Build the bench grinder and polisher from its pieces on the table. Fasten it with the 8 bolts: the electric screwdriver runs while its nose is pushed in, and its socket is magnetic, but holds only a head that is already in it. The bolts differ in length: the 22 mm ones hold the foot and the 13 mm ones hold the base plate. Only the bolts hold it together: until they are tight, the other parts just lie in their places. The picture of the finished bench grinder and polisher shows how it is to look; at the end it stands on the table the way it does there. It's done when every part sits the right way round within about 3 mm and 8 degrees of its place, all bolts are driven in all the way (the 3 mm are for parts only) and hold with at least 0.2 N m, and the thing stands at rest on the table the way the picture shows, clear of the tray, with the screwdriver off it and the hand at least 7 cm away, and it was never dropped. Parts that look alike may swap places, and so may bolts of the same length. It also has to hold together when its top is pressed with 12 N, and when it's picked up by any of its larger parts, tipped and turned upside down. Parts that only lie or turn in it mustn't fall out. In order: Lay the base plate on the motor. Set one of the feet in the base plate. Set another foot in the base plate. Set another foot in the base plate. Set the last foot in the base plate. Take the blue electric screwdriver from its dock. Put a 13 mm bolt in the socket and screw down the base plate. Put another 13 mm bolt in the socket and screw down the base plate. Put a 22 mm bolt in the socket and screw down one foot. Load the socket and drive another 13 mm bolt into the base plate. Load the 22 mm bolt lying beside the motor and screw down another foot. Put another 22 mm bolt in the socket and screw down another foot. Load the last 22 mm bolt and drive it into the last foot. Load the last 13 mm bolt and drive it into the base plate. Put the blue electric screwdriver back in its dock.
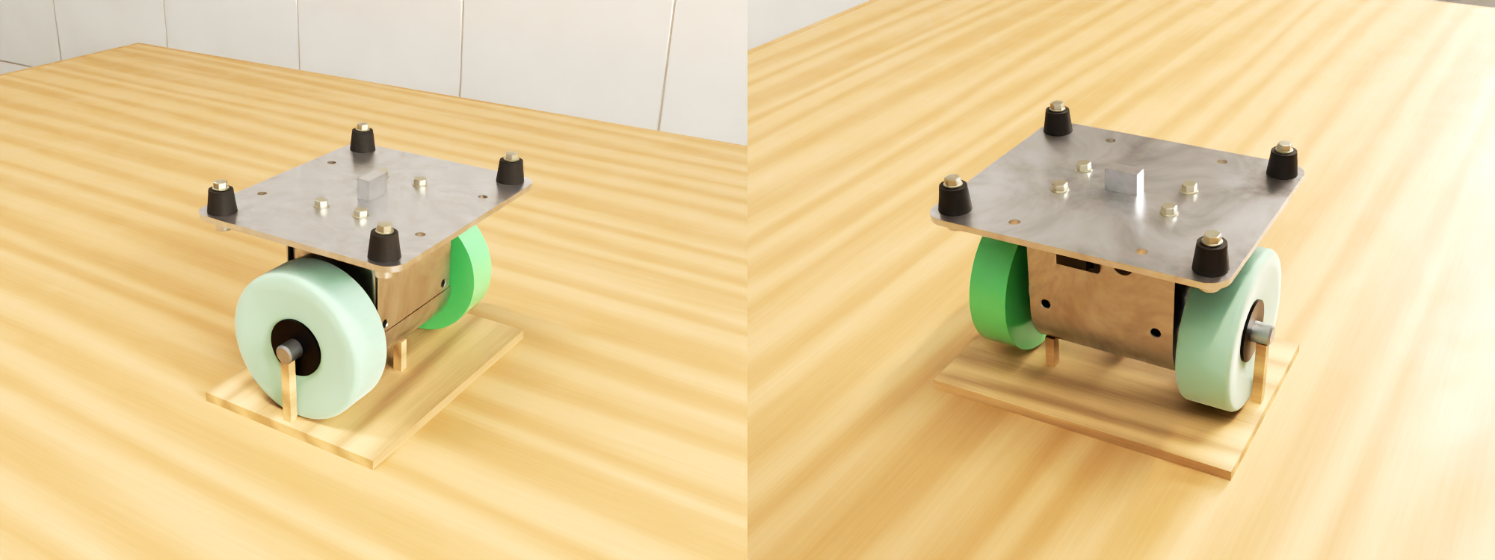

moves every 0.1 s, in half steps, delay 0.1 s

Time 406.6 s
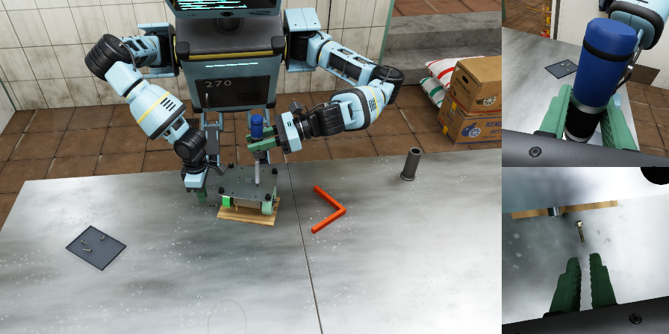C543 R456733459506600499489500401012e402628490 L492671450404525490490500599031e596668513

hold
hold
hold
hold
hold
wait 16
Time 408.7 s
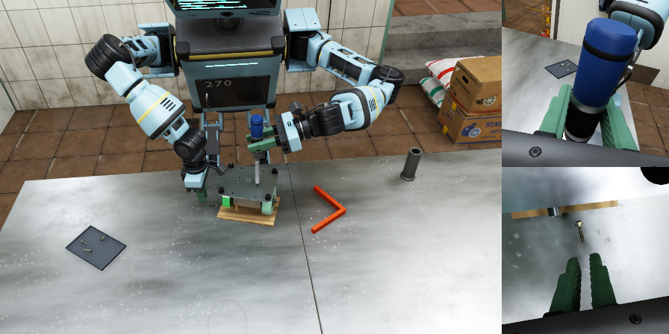C543 R456733459506600499489500401012e402628490 L492671450404525490490500599031e596668513

hold
hold
hold
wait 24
R500502500
R509512500499498502500e502518492 L500502500
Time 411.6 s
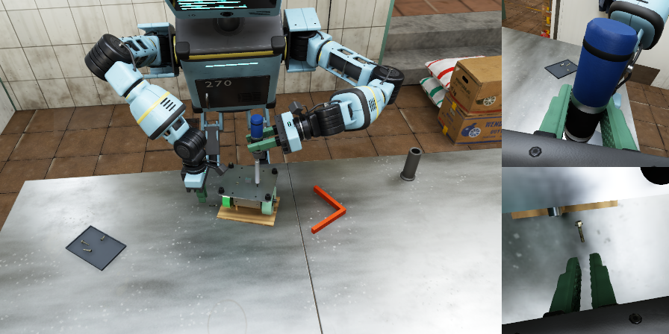C543 R456733459506600499489500401012e402628490 L492671450404525490490500599031e596668513

R519524498e502534486 L500504500
R521528497500498500500e503542484 L500506500
R521528497e502540486 L500506500
R517522497e501534489
R512514497
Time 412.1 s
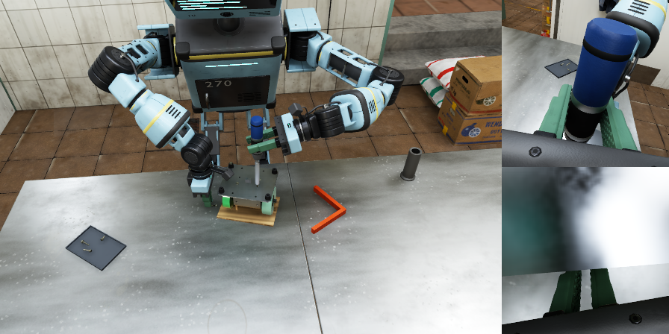C543 R460739458505600499490500400012e403638486 L492672450404525490490501599031e596669513

R507508499
hold
hold
R500502500500500500488
hold
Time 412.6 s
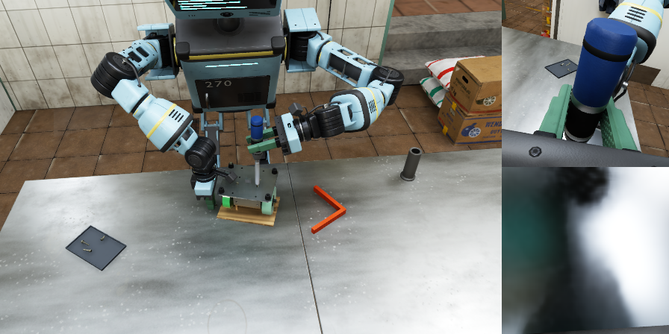C543 R462740458505600499490500400012e404639486 L492672450404525490490501599031e596669513

hold
L500502500
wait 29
L500498500
L500494500
L502494501
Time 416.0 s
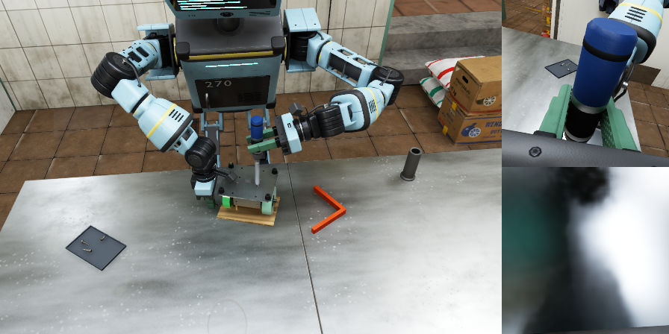C543 R462740458505600499490500400003e404639486 L492672450404525490490501599031e596669513

L502496501
L502502501
L500504500
L500504500
hold
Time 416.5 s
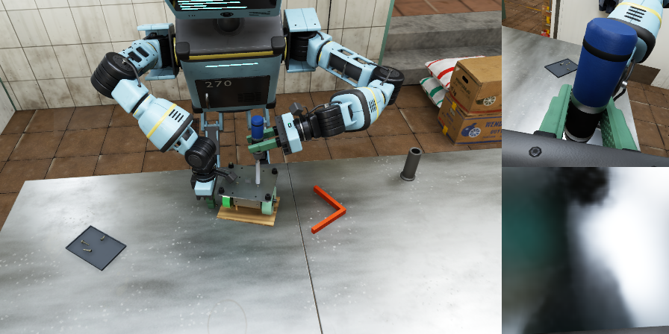C543 R462740458505600499490500400003e404639486 L493672450404525490490500599031e597669513

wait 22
L498502499
L498498499
L500496500
L501494498
L499496497
L498502499
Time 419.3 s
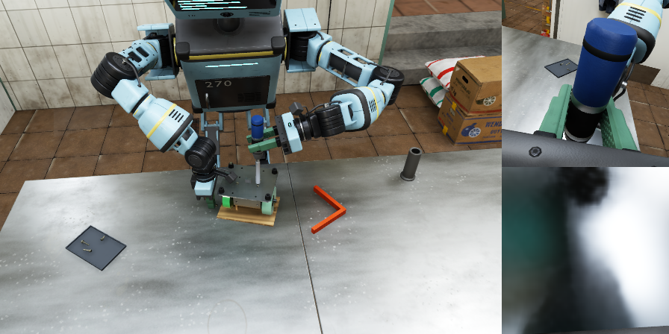C543 R462740458505600499490500400003e404639486 L493672450404525490490500599031e596669513

L500506500
hold
hold
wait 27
L499500502
L499504502
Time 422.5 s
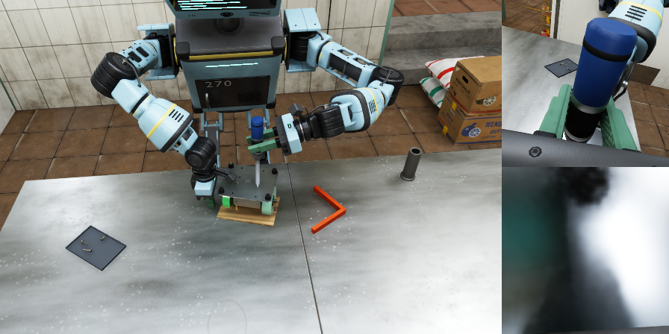C543 R462740458505600499490500400003e404639486 L492673450404525490490500599031e596669513

L500506500
hold
hold
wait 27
R498500499
R493492501499500497500e475508501 L500502500
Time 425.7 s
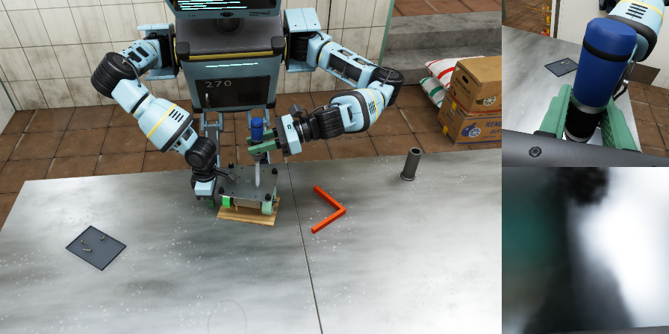C543 R462740458505600499490500400003e404639486 L492674450404525490490500599031e596670513

R486480502499500493500e453512506 L500504500
R486474502499500484500e430516511 L500506500e502500501
R490472502497500474500e414524518 L499508502
R492466498497500465500 L500510500
R492470503498500463500 L500512500
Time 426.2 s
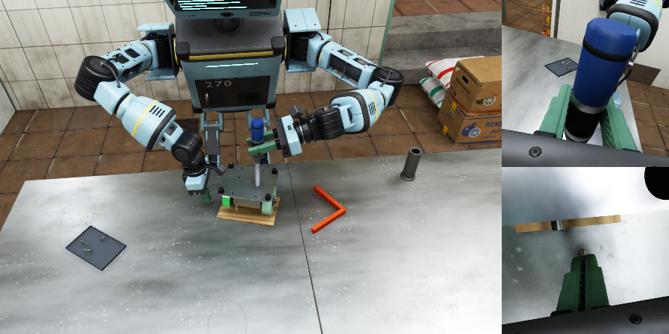C543 R459734458523597497490500400003e385644490 L492675450404525490490501599031e597670513

R494464499496500462500 L500510500
R496464500496500462500
R498462499497500461500 L498510499
R498460499497500461500
R500460500496500462500
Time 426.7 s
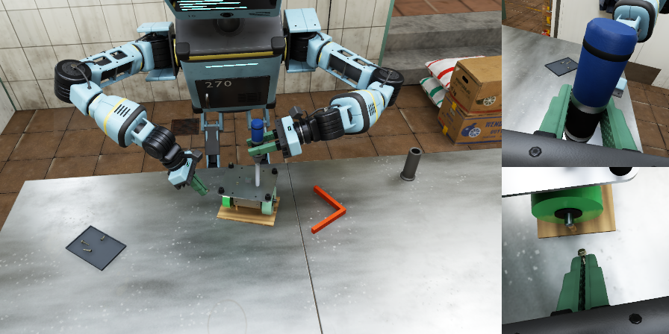C543 R458723458555583494490500401003e365651499 L492675450404525490490500599031e597670513

R502460501496500462500
R502458501497500461500
R500458500497500461500 L500510500
R498460499496500462500
R496460500496500462500
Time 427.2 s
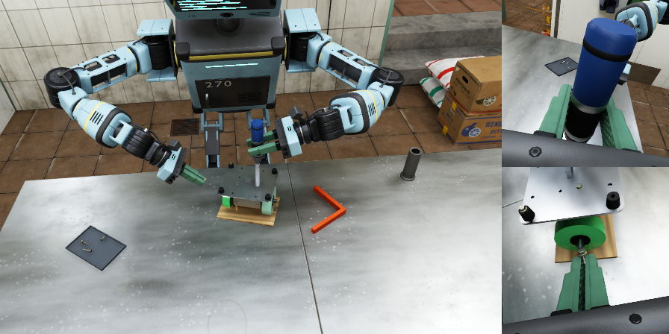C543 R458713459578562492490500401003e355660507 L492675450404525490490501599031e597670513

R490464502496500462500
R481470502496500462500 L498510499
R476478504497500461500
R471486504497500461500
R488488501496500462500e495548524 L500510500
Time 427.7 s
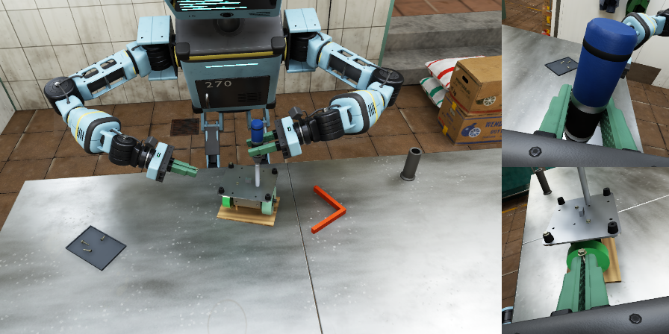C543 R452705460596527490489500401003e347677520 L492675450404525490490501599031e597670513

R514486498494500466500
R529486496497500474500
R529490496499500484500
R519494498 L498510499
R509498500499500497500
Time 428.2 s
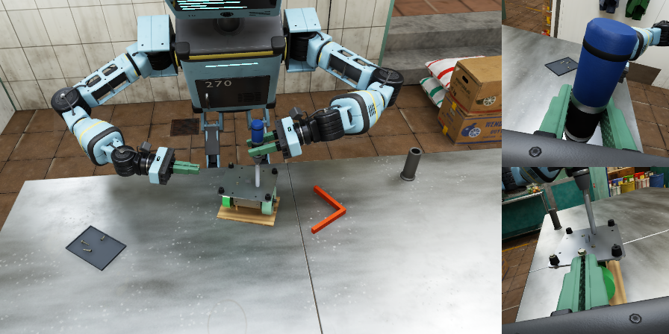C543 R457702459599508489489500401003e349684520 L493676450404524490490501599031e597670513

hold
L500510500
hold
hold
hold
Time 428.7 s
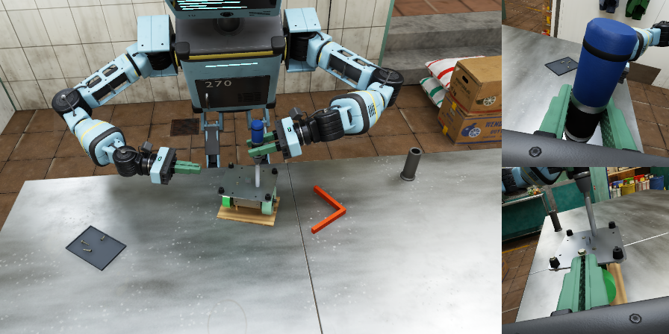C543 R457701459599507489489499401003e349685519 L493676450404524490490501599031e597671513

hold
hold
hold
L500510500
hold
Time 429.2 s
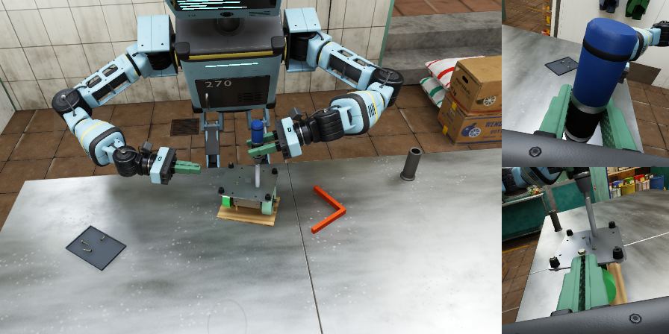C543 R457701459599507489489499401003e349685519 L493676450404524490490501599031e597671513

hold
hold
hold
hold
hold
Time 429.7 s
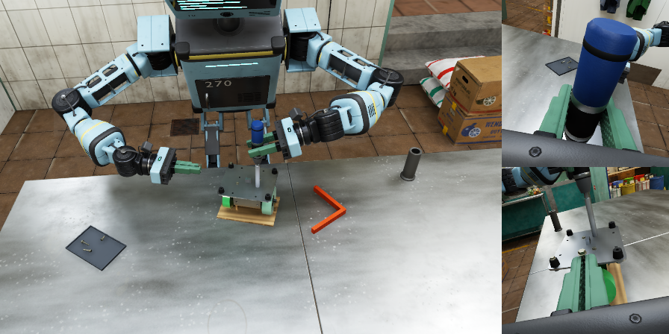C543 R457701459599507489489499401003e349685519 L493676450404524489489500599031e597671513

hold
hold
hold
hold
hold
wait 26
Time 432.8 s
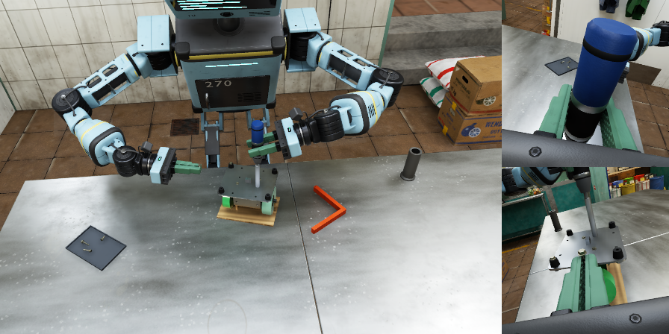C543 R457701459599507489489499401003e349685519 L493676450404524490490501599031e597671513

hold
hold
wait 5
L500500500
L500482500
L498460499
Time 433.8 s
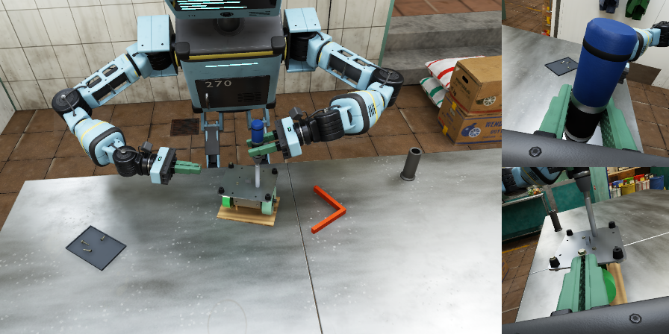C543 R457702459599507489489500401003e349685519 L492676450404524490490501599031e597671513

L499434502
L494432504
L480436504
L454452509
L423476516e468468474
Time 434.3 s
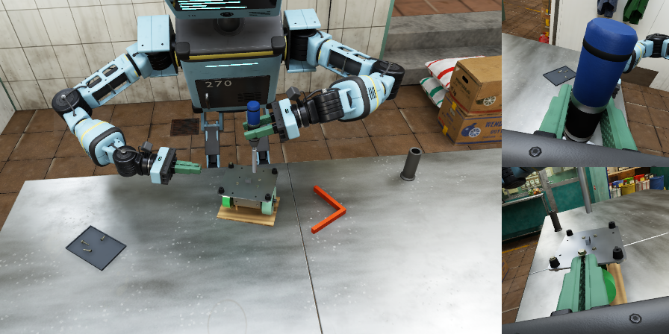C543 R458701459599507489489499401003e349685519 L488659451404525490490500600031e594662510

L400494523
L393500524
L396498523
L403502522
L415502519
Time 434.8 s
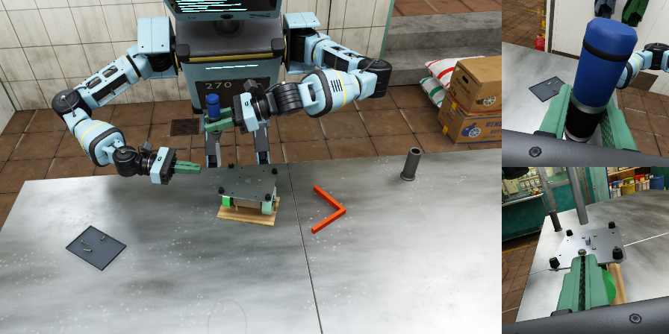C543 R457701459599507489489500401003e349686519 L463659456404525490490500600031e583656503

L438500514
L463500509
L485498504
hold
L502500501
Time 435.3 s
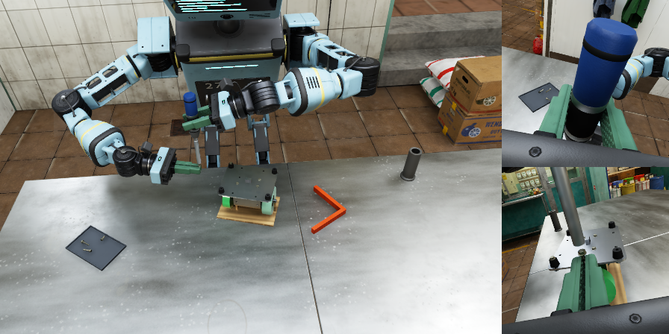C543 R457701459599507489489500401003e349686519 L451659458404525490490500599031e573652498

hold
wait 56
L500504500
L498508499
L498510499
L500508500
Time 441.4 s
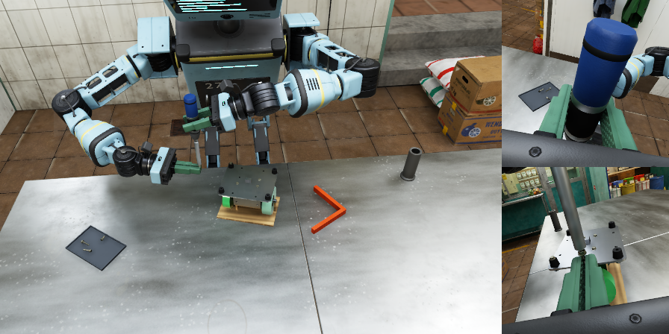C543 R457702459599507489489500401003e349686519 L451661458404525490490500599031e573653498

L502508501
L502508501
L500510500
L500514500
hold
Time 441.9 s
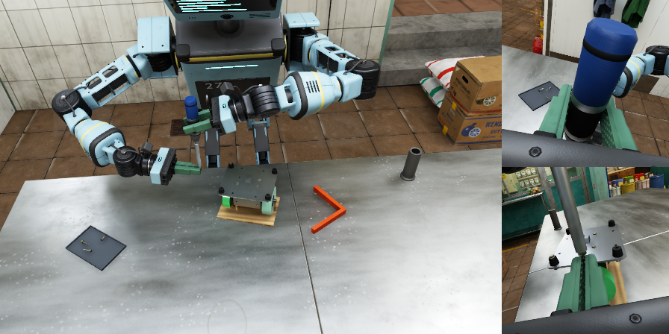C543 R457702459599508489489500401003e349686519 L451662458404525490490500599031e573654498

hold
hold
hold
hold
hold
hold
R500496500
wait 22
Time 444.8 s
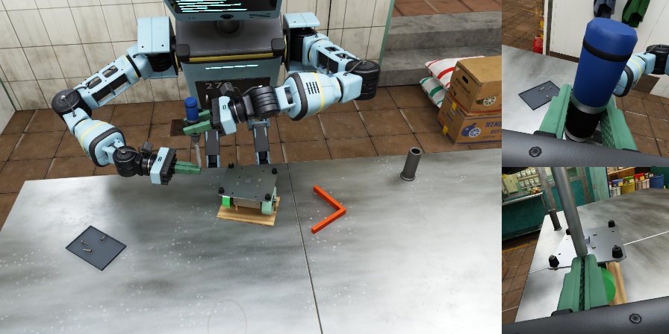C543 R457702459599508489489500401002e349686519 L451663458404525490490500599031e573654498

hold
hold
hold
L500506500
hold
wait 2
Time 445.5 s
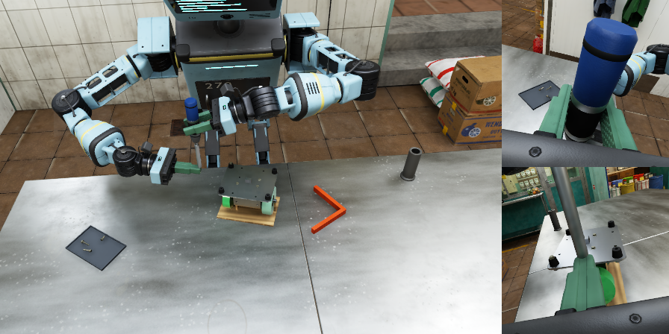C543 R457702459599508489489500401000e349686519 L451663458404525490490500599031e573654498

hold
hold
hold
hold
hold
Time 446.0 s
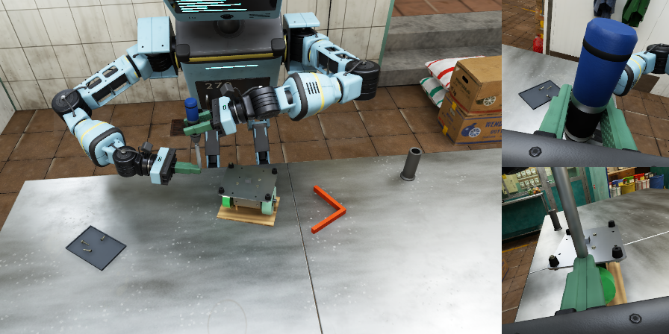C543 R457702459599508489489500401000e349686519 L451663458404525490490500599031e573654498

hold
hold
hold
hold
hold
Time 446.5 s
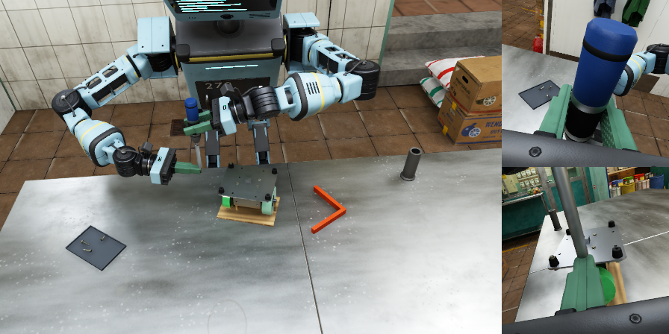C543 R457702459599508489489500401000e349686519 L451663458404525490490500599031e573654498

hold
hold
hold
hold
hold
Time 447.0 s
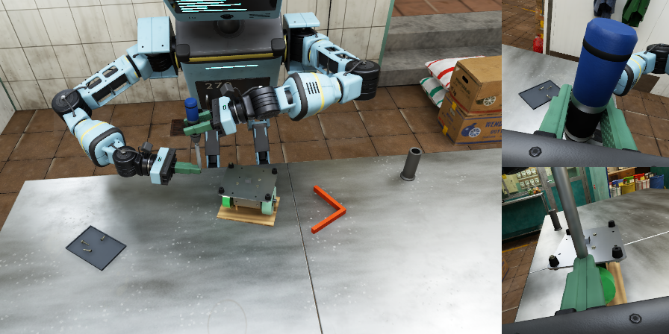C543 R457702459599508489489500401000e349686519 L451663458404525490490500599031e573654498

hold
hold
hold
hold
hold
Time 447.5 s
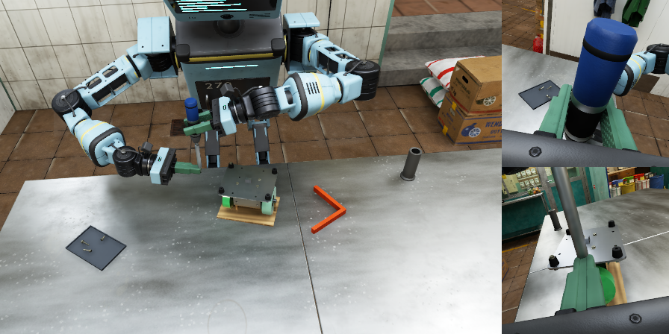C543 R457702459599508489489500401000e349686519 L451663458404525490490500599031e573654498

hold
hold
hold
hold
hold
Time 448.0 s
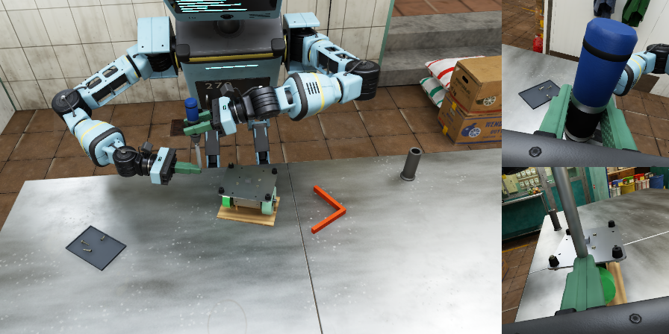C543 R457702459599508489489500401000e349686519 L451663458404525490490500599031e573654498

hold
hold
hold
hold
hold
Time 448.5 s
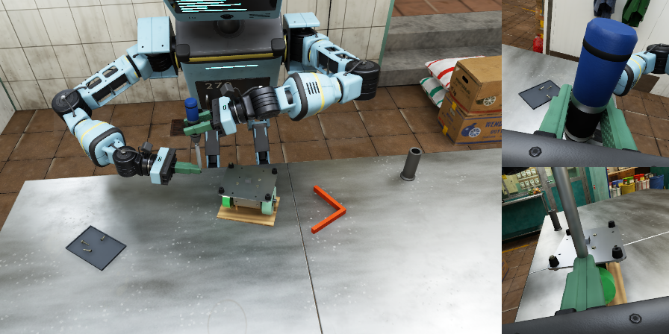C543 R457702459599508489489500401000e349686519 L451663458404525490490500599031e573654498

hold
hold
hold
hold
hold
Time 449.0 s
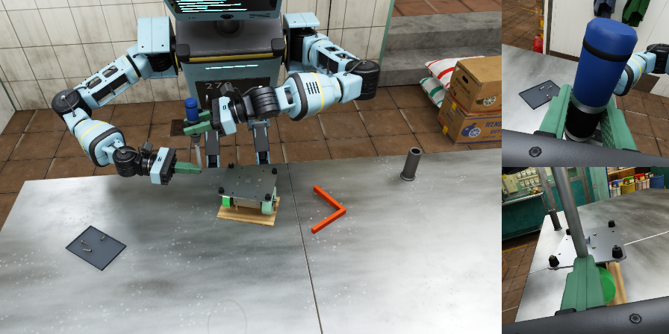C543 R457702459599508489489500401000e349686519 L451663458404525490490500599031e573654498

hold
hold
hold
hold
hold
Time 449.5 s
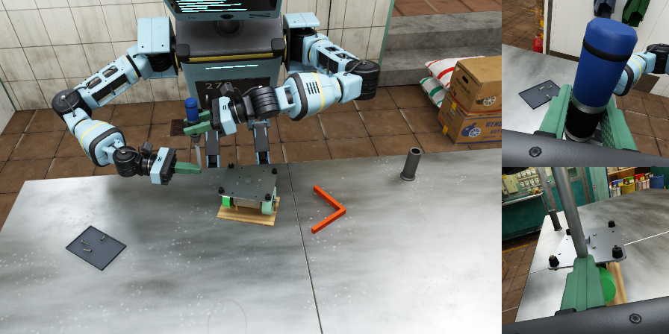C543 R457702459599508489489500401000e349686519 L451663458404525490490500599031e573654498

hold
hold
hold
hold
hold
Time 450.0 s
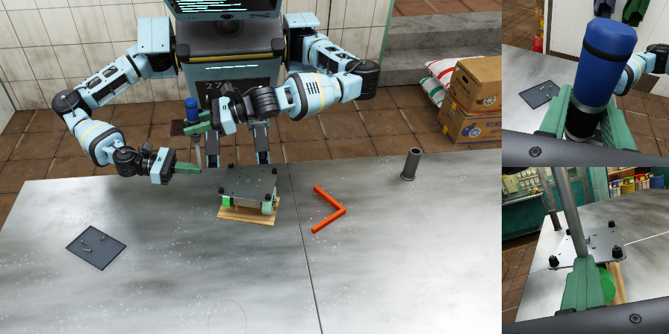C543 R457702459599508489489500401000e349686519 L451663458404525490490500599031e573654498

hold
hold
hold
hold
hold
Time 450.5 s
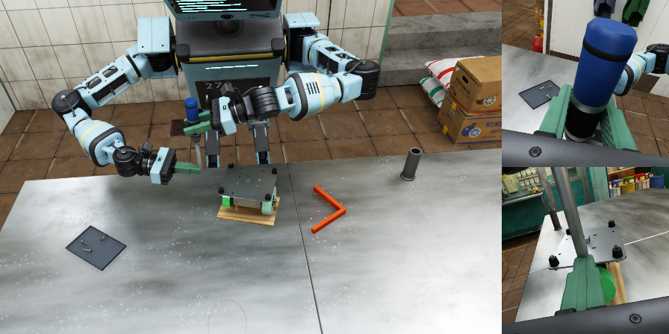C543 R457702459599508489489500401000e349686519 L451663458404525490490500599031e573654498

hold
hold
hold
hold
hold
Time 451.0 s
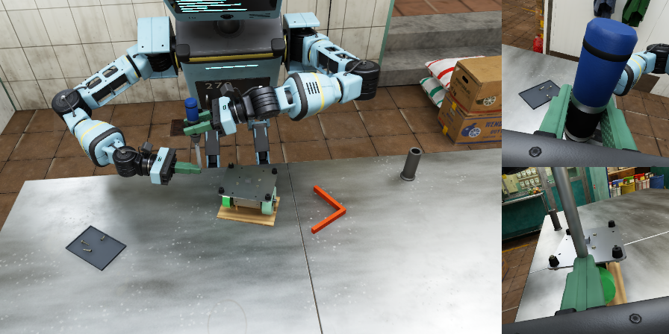C543 R457702459599508489489500401000e349686519 L451663458404525490490500599031e573654498

hold
hold
hold
hold
hold
